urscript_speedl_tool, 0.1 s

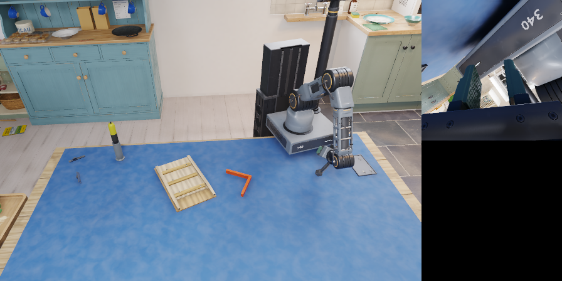R 523 974 1152, -9 49 87, -88 -45 16, 34. Base. Camera 1085, -2 61 79, 100 3 0

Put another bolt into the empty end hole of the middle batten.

speedl(in_tool([-0.091, -0.183, 0.017, -0.51, 0.20, -0.79]), a=5)
rq_move(163)
set_base([0.000, 0.000, 0.00])
